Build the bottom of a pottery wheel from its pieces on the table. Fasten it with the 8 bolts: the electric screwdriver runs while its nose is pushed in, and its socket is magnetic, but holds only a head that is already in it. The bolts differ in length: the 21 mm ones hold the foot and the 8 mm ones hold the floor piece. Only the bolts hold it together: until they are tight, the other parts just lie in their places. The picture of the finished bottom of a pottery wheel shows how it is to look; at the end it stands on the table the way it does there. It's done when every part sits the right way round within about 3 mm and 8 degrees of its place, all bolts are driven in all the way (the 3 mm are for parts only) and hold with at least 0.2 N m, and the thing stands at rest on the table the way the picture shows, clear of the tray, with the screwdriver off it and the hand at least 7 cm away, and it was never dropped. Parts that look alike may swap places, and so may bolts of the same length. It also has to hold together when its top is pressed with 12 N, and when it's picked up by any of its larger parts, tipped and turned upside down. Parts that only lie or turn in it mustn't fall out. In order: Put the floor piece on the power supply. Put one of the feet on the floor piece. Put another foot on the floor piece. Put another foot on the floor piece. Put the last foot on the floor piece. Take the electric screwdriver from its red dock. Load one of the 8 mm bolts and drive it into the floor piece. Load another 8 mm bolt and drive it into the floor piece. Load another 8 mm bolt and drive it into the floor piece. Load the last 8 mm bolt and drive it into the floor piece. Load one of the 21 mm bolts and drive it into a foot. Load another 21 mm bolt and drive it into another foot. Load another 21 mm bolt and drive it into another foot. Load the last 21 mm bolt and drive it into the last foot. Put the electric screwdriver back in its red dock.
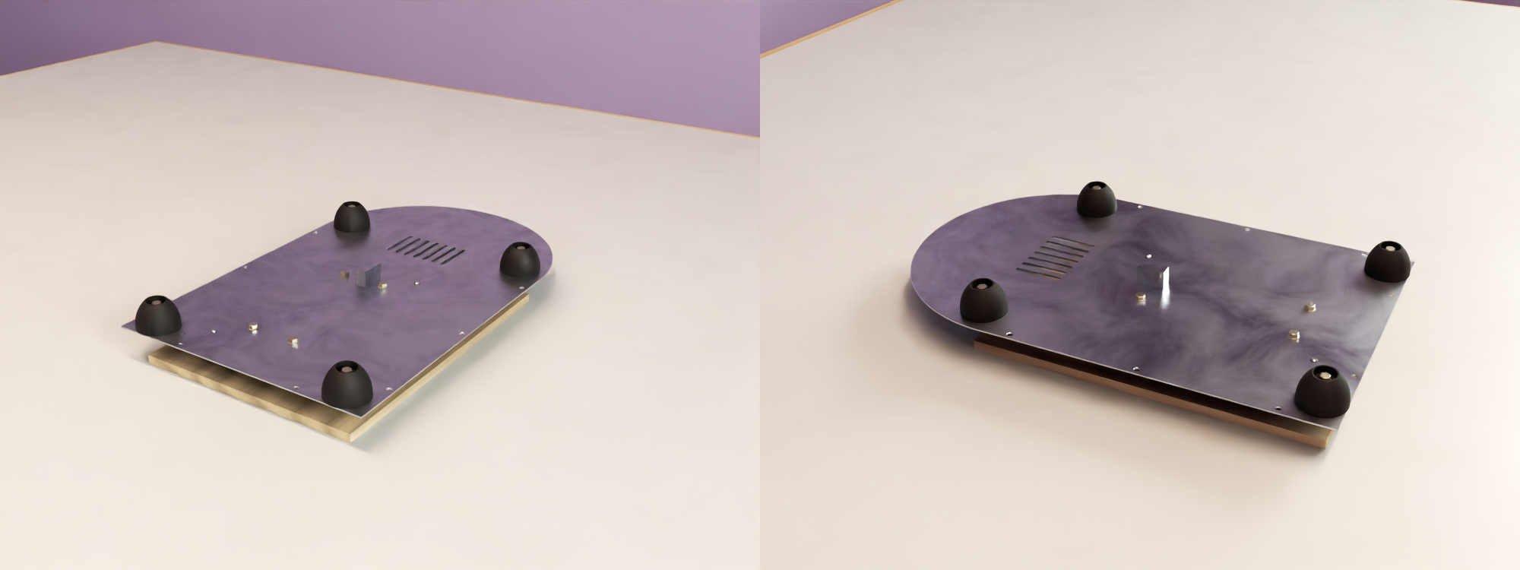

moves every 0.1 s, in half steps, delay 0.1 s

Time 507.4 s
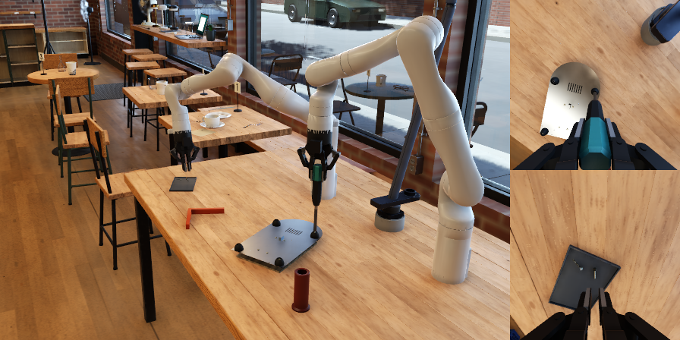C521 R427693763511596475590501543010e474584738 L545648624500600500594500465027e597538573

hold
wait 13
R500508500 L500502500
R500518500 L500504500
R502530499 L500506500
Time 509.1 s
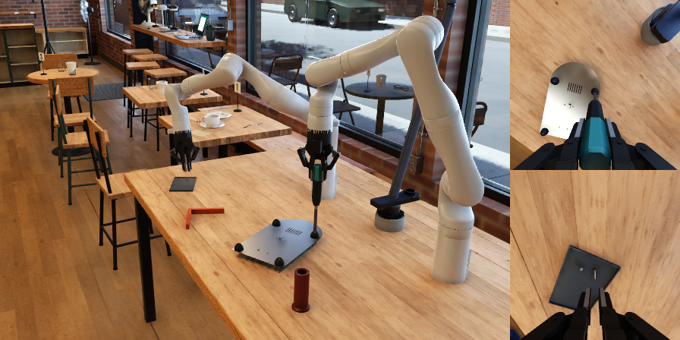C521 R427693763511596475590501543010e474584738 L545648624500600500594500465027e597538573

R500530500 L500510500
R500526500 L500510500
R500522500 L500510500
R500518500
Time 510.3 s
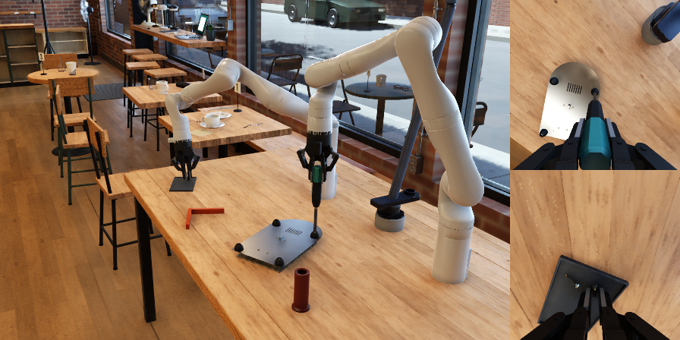C521 R427703763511596475590501543010e471589739 L545649624500600500594500465027e596538573

L501512497
hold
hold
hold
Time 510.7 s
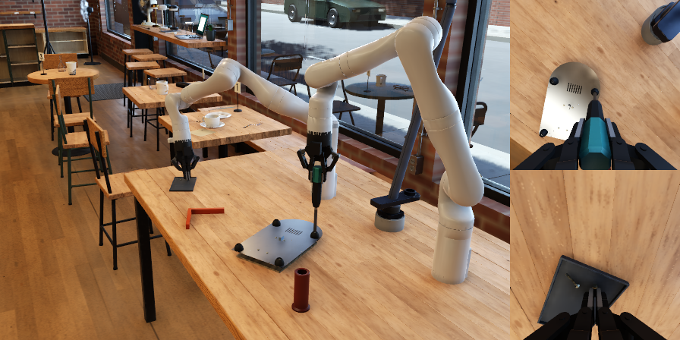C521 R427703763511596475590501543002e471589739 L545649624500600500594500465027e596538573

hold
hold
L500512500
hold
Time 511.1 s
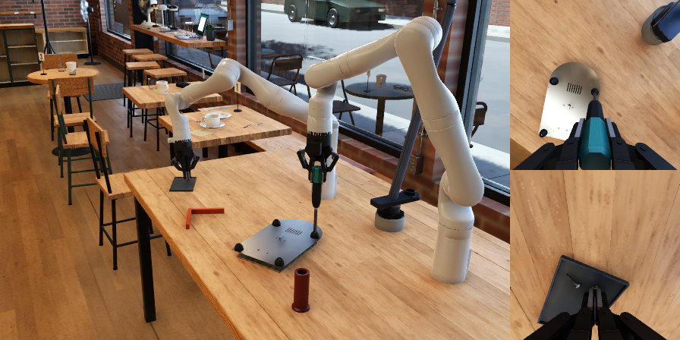C521 R427703763511596475590501543002e471589739 L545650624500600500594500465027e596538573

hold
hold
L502512499
hold
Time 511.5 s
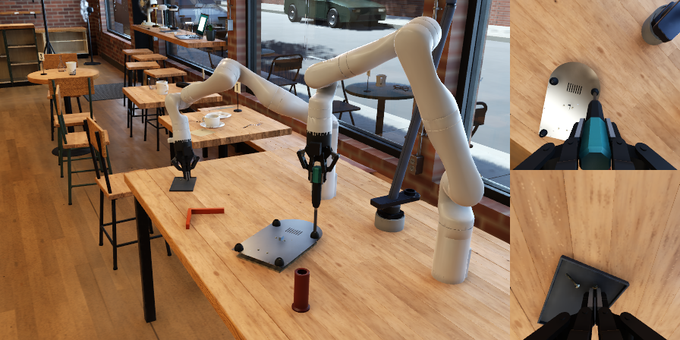C521 R427703763511596475590501543002e471589739 L545650624500600500594500465027e595538573

hold
hold
L499512498
hold
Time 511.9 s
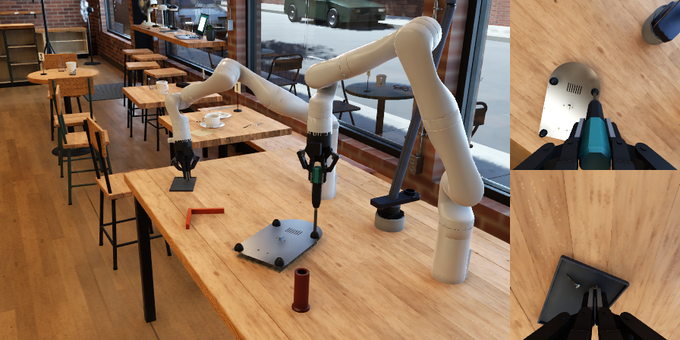C521 R427703763511596475590501543002e471589739 L545650624500600500594500465027e595538573

hold
hold
L502512499
hold
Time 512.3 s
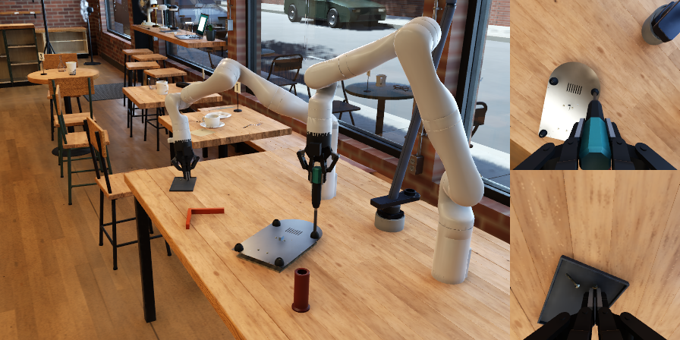C521 R427703763511596475590501543002e471589739 L545650624500600500594500465027e595538573

hold
hold
hold
hold
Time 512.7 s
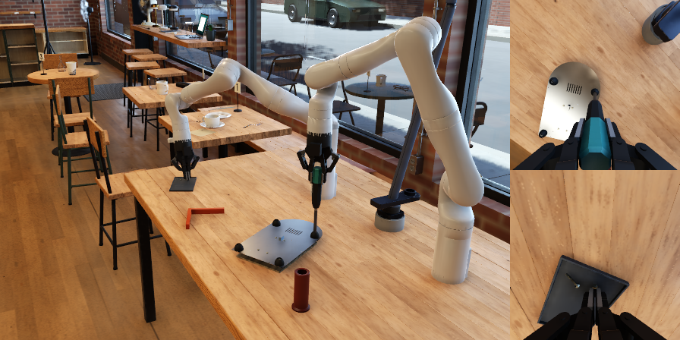C521 R427703763511596475590501543002e471589739 L545650624500600500594500465027e595538573

hold
hold
hold
hold
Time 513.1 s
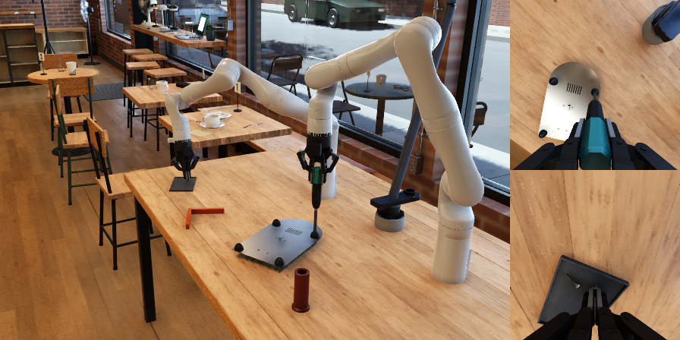C521 R427703763511596475590501543002e471589739 L545650624500600500594500465027e595538573

hold
hold
hold
hold
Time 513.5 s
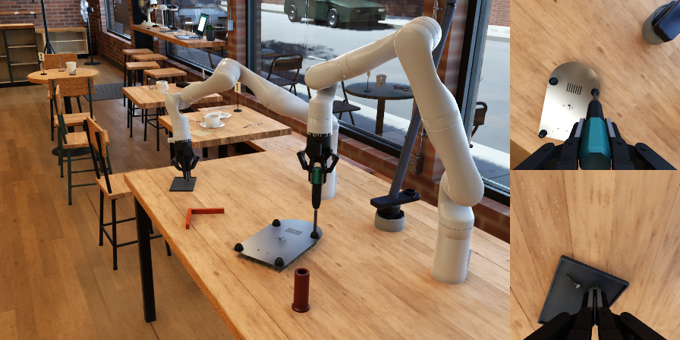C521 R427703763511596475590501543002e471589739 L545650624500600500594500465027e595538573

hold
hold
hold
hold
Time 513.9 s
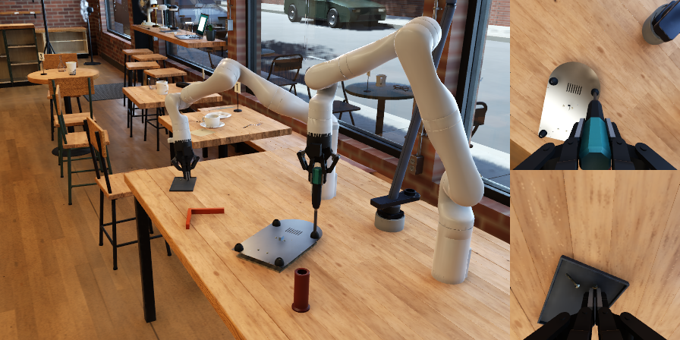C521 R427703763511596475590501543002e471589739 L545651624500600500594500465027e595538573

hold
hold
hold
hold
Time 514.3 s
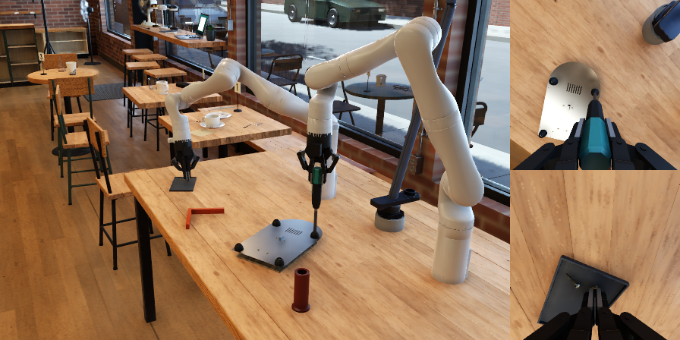C521 R427703763511596475590501543002e471589739 L545651624500600500594500465027e595538573

hold
hold
R502500499 L500504500
R502482499 L500486500
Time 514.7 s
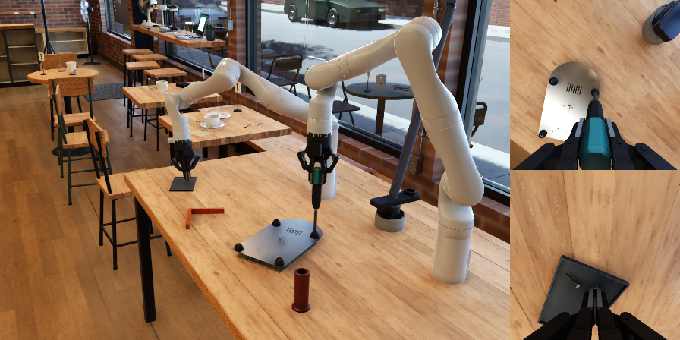C521 R427703763511596475590501543002e471589739 L545651624500600500594500465027e595538573

R500462500 L500466500
R497448502 L502452499
R500456500 L498446501
R502478499 L498456501
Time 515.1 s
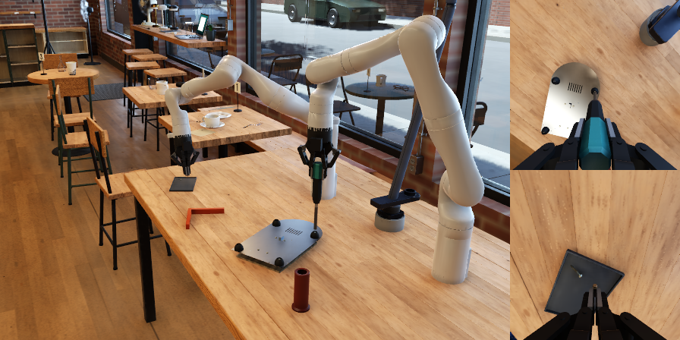C521 R427696763511596475590501543002e473585738 L546645624500600500594500465027e598537573

R499490498 L498466501
L500480500
hold
hold
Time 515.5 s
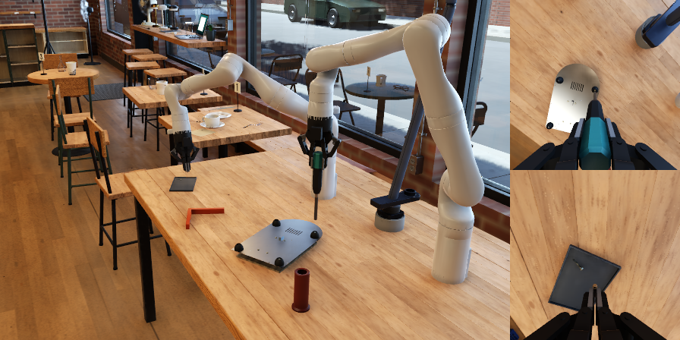C521 R427693763511596475590501543002e474584738 L545638624500600500594500465027e600536573

hold
hold
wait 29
R501488497496494500500 L499480498500494500500
R505472492492482502500 L497456499500484500500
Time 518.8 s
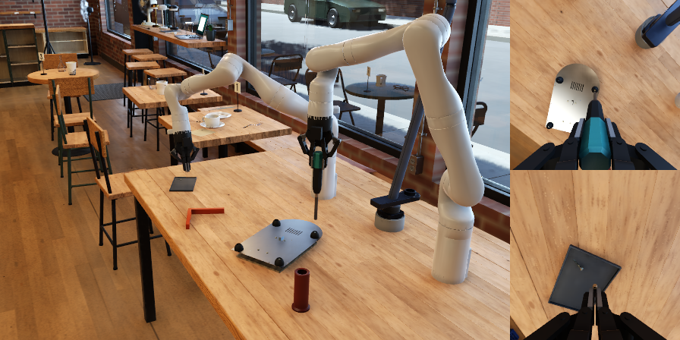C521 R427693763512596475590501544002e474584738 L546638624500600500594500465027e600536573

R513462476488468503500 L485436502500474500500
R525468449484458505500 L465432505500468500500
R534480430482452504500e514474480 L441442508500466500500
R538488425480450505500 L426462510499466498500
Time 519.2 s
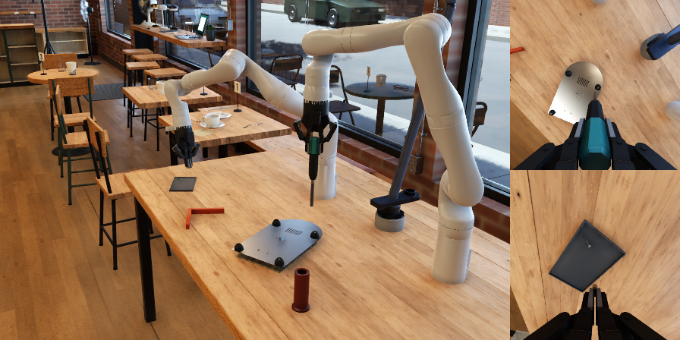C521 R431686755516594469576509564002e476580739 L540624625500600501599500484027e601536574

R540492424478452506500 L417476511499466498500
R542494423477452509500 L413478511500466500500
R539494422476452510500 L419478510501468502500
R539496422476454510500 L428480509499472503500
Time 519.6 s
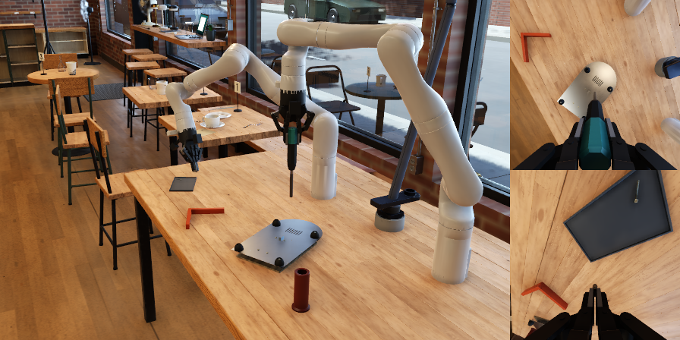C521 R439685739522590462547525585002e480574735 L523619627501600500600499510027e587543579

R539496422474456511500 L437484508499476503500
R539494422472456512500 L444490508500478500500
R538496425473456514500e509488492 L458500505500482500500
R538494428473456514500 L474510504500488500500
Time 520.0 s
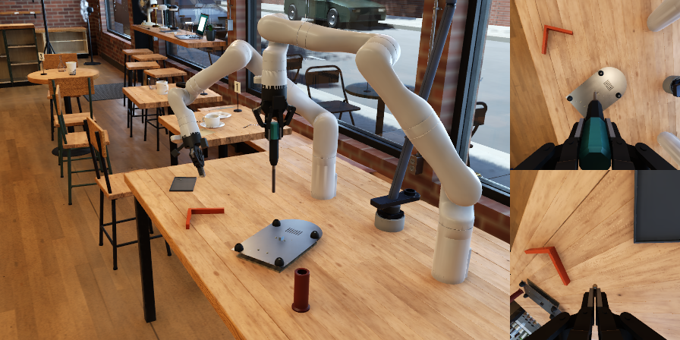C521 R447684722529584454515544589002e482570734 L510616629501600500596499527027e575550586

R538494425472456515500 L487510501499492503500
R540494424470458516500
R540494424469460519500 L500498500
R538496425469460519500
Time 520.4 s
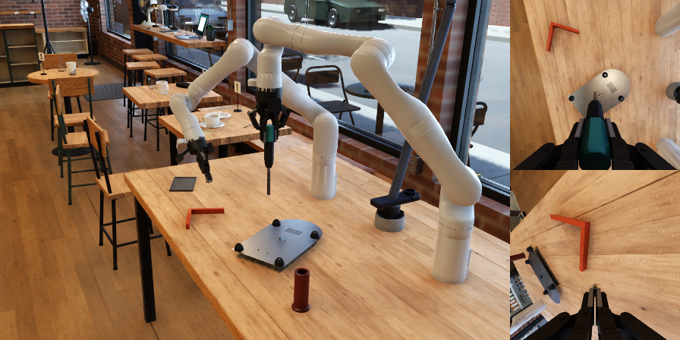C521 R455683706535577447481561577002e484568733 L508618629500600500595500532027e572553588

R538496425469462519500
R537496423469462519500
R538494425468464520500
R538494425466464521500
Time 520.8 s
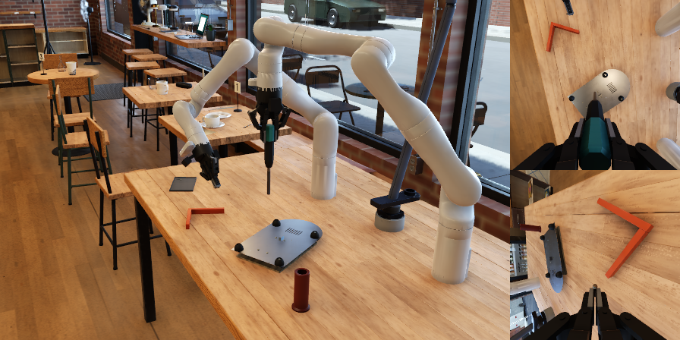C521 R463682689541570442452571552002e485567734 L508618629500600500595500532027e573553588

R540496428466466521500e494506501
R541494430465466524500
R544494431465468524500
R547496431465470524500
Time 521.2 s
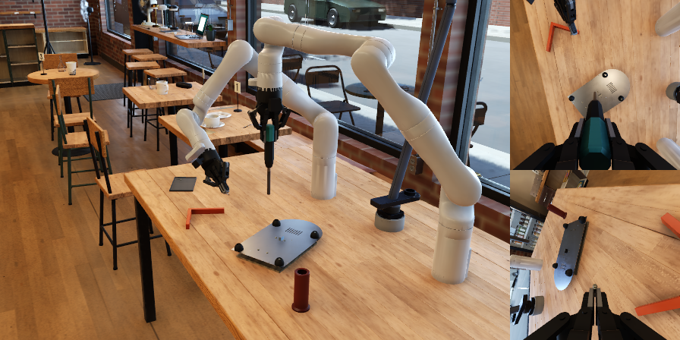C521 R472681674546562436430570518002e484568734 L508618629500600500595500532027e573553588

R550496432464470525500
R554496434462470526500
R556496438462472526500
R557496439463474527500
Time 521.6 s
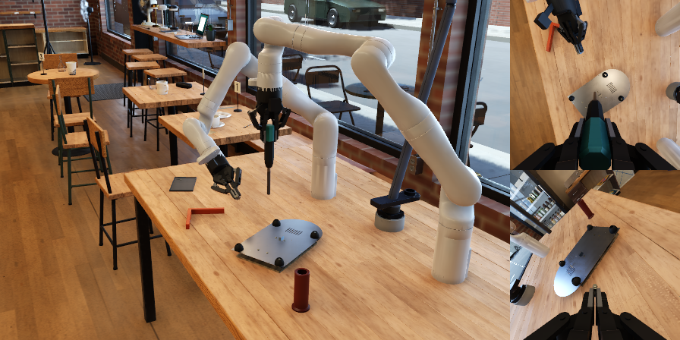C521 R483680659550553431418555483002e482571736 L508618629500600500595500532027e573553588

R557496439463476527500
R557494439461476529500
R557496439463478527500e478534506
R552496440463480527500
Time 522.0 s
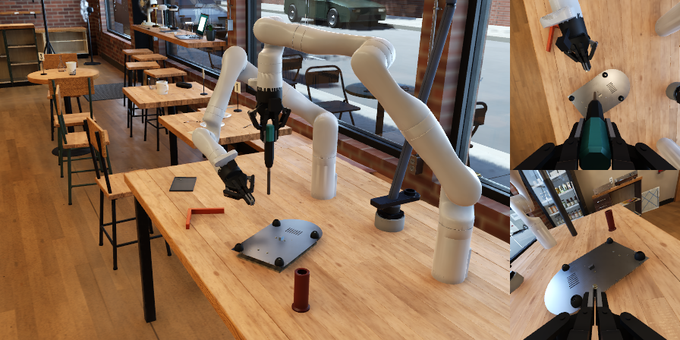C521 R495679645553544428415529455002e479577740 L508618629500600500595500532027e573553588

R545498447467482523500
R536498455472486519500
R527498464481492514500
R520500471491496508500
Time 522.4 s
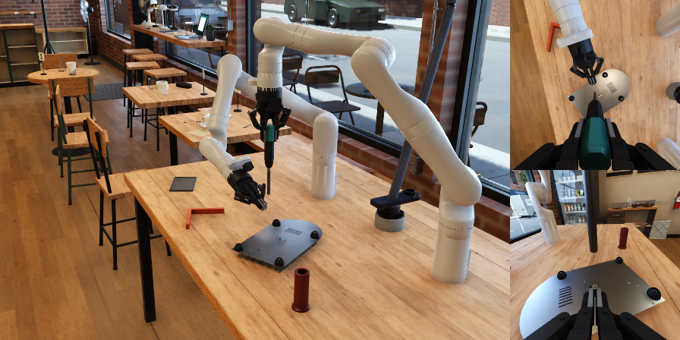C521 R504678634556536425419503441002e473585740 L508618629500600500595500532027e573553588

R511500484
hold
R500500500
hold
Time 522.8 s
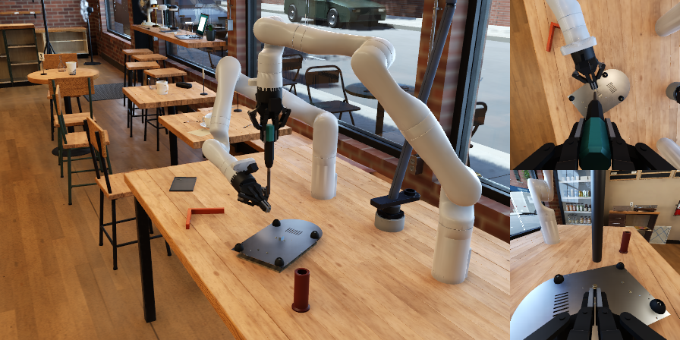C521 R507678631556536425420500440002e472587739 L508618629500600500595500532027e573553588

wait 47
L500500500
L501508502
L502518503
L499524503
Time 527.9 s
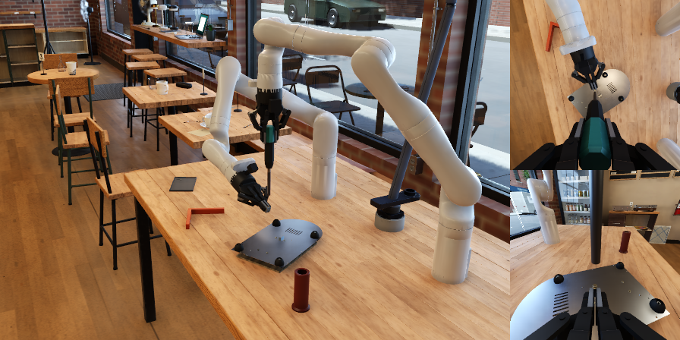C521 R506678631556536425420500440002e472587739 L508619629500600500595500532027e573553587

L500526500
L500524500
L500518500
L500510500
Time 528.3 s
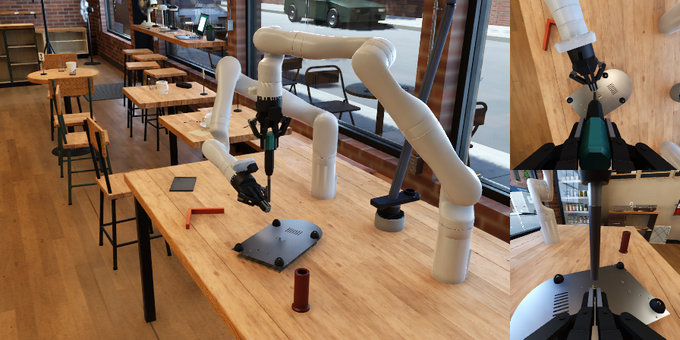C521 R506678631556536425420500440002e472587739 L508625630500600500595500532027e573552586

L500508500
L500506500
hold
L500502500
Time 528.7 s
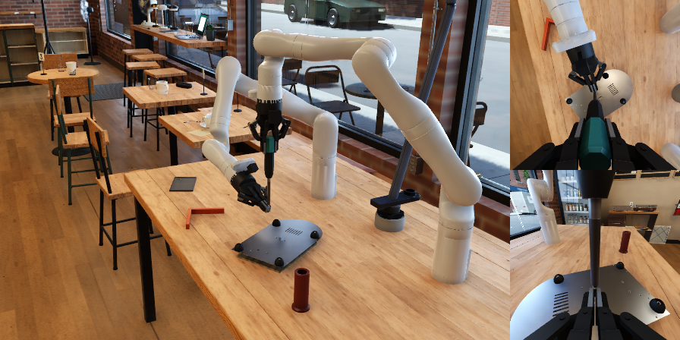C521 R506678631556536425420500440002e472587739 L508627630500600500595500532027e573552586

hold
L500502500
hold
L500500500
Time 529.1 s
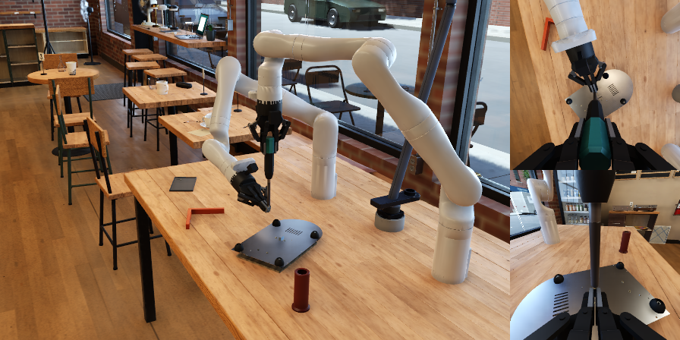C521 R506678631556536425420500440002e472587739 L508628630500600500595500532027e573552586

L500500500
hold
L500500500
L500502500
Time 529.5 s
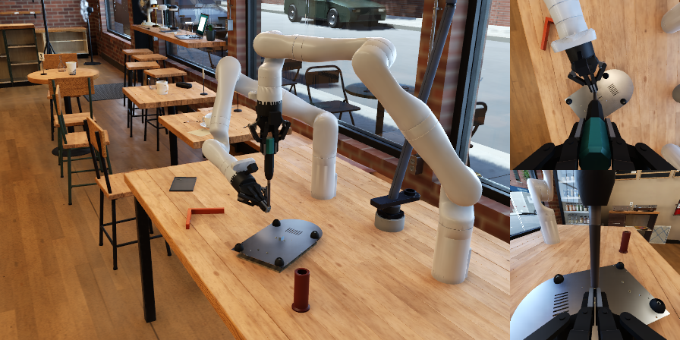C521 R506678631556536425420500440002e472587739 L508628630500600500595500532027e573552586

hold
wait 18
R500500500500500500514
R500500500500500500512
hold
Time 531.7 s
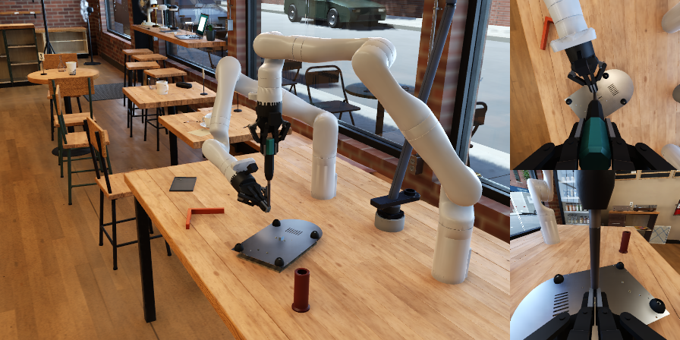C521 R506678631556536425420500440002e472587740 L508628630500600500595500532027e573552586

hold
hold
hold
R494500506
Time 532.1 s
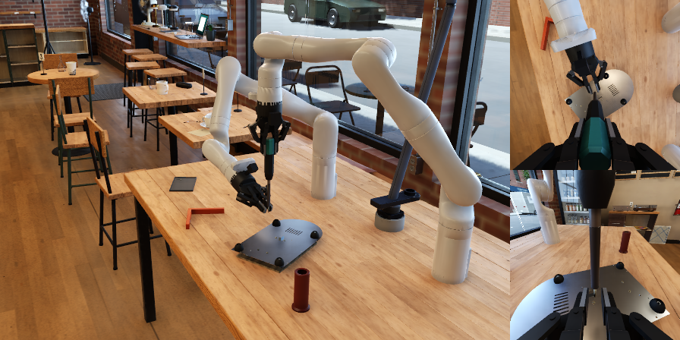C521 R506678631556536425420500440018e472587740 L508628630500600500595500532027e573552586

R481500523502500503500
R464502545505500509500
R448502565509498515500
R437504576514496522492e540440511
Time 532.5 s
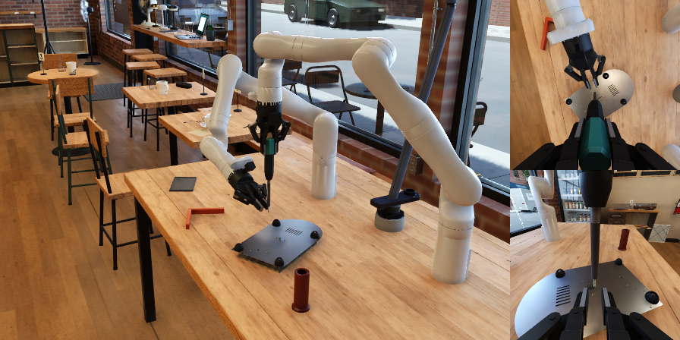C521 R504678635555538425420499440018e474584742 L508628630500600500595500532027e573552586

R430504581516496526500
R427504580517496525500
R424506582520496525500
R427504580518494526500 L494500494
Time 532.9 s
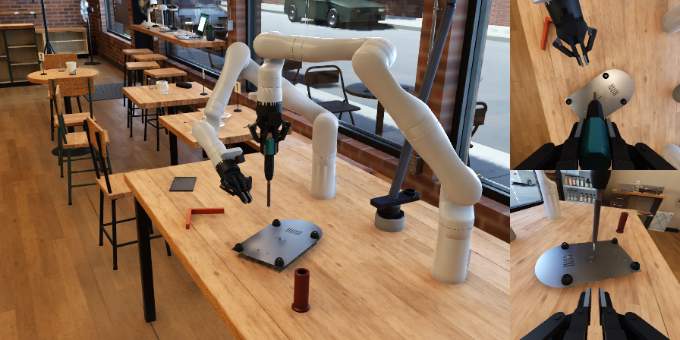C521 R488679653548555432422492438010e482573745 L508628630500600500595500532027e573552586

R430504585518494526500 L482500478
R435506589520494525500e530464496 L465500458
R438506590520494525500 L449498440
R441506590519494523500 L440498433
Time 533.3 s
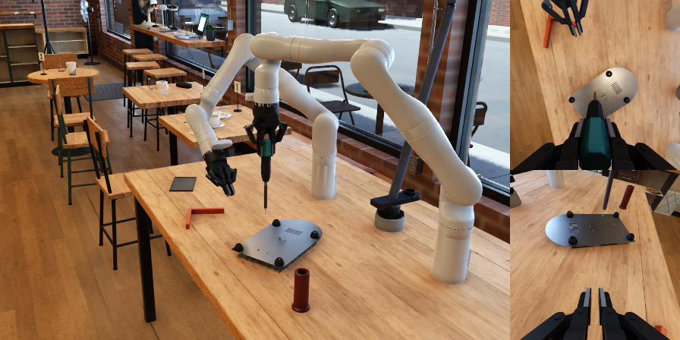C521 R474680672538572442426486434010e490564745 L504629625500600500595500532027e571554584

R442504592519494523500 L434498428
R442504592519492523500 L438504433
R442504592520492525500 L445516440
R443502594522492524500 L458530455
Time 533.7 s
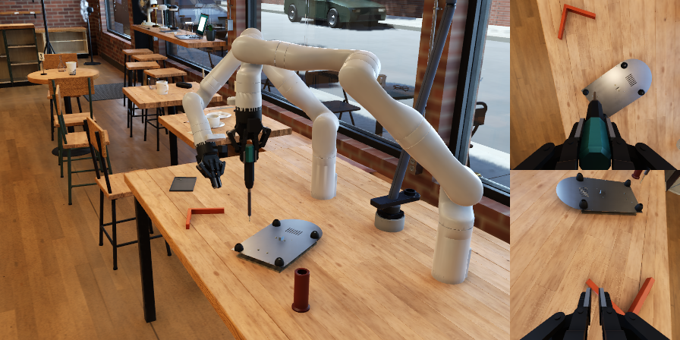C521 R463681689529583452431483429010e495560747 L493628612500600500595500532027e562561581

R443502594522492524500e516484492 L474540474
R443504594521492522500 L488542488
R441504595521492522500 L495538496e497502483
R441506595523492521500 L499526498
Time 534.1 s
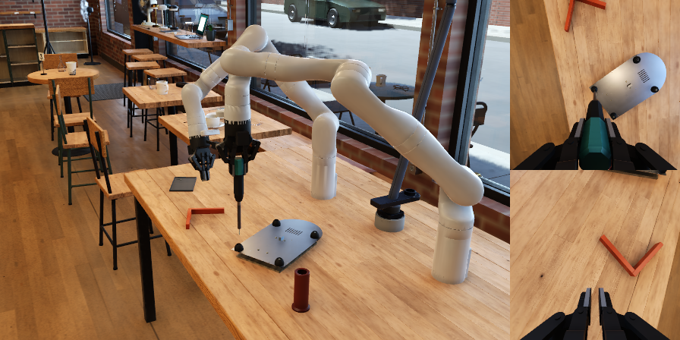C521 R449682712514594469439483422010e498557747 L485637604500600500595500532027e558566578

R442504592523492521500
R442504592523492521500 L501500502
R443502594523492521500
R443502594523492521500
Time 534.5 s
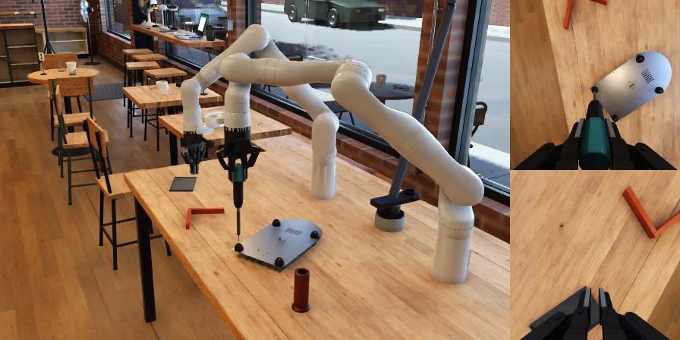C521 R436683732500599484447487416010e499556748 L485640604500600500595500532027e557566576

R444504593524494520500
R447506589524494520500
R449510578520492518500
R457518568519494516500e486510492
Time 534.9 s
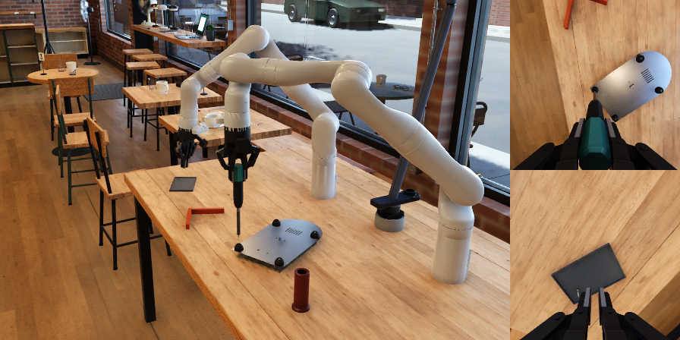C521 R424684752486599500453494412010e499557749 L485640604500600500595500532027e558566576

R467530553517494513500
R479536531513496510500
R491536515509498506500
R498530501
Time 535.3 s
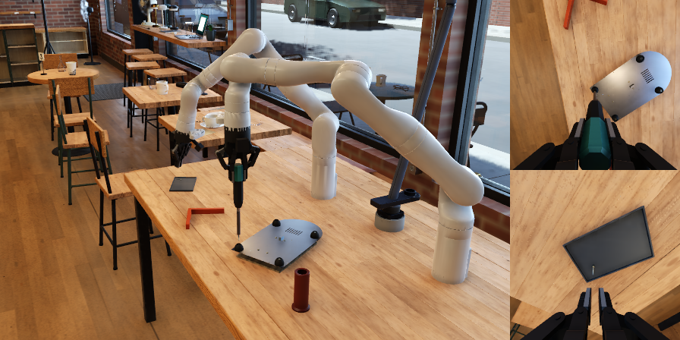C521 R417689764477597511457500410010e495560749 L485640604500600500595500532027e558566576

R500518496
hold
hold
R502500499
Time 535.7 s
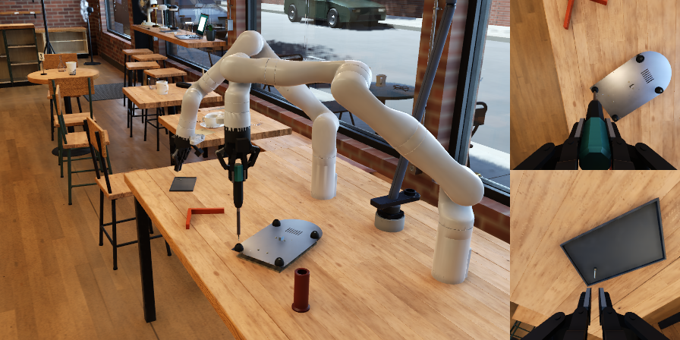C521 R417693765476596513457501410010e493561748 L485640604500600500595500532027e557566576

hold
hold
hold
hold
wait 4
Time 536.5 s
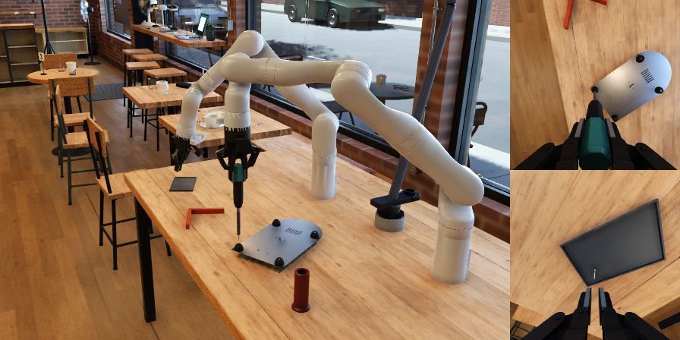C521 R417693765476596513457501410010e494561748 L485640604500600500595500532027e557566576

hold
hold
hold
hold
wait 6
